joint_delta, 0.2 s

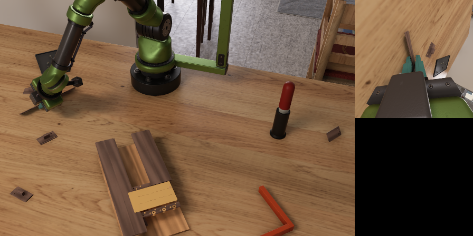R joints 9 36 -22 120 -60 43 33, 242 -293 24, -32 -56 -76, -39 -66 64, 12. Camera 1050 395 856, -70 -21 -68, -29 96 1

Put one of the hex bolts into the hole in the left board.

R500500500499500501499505
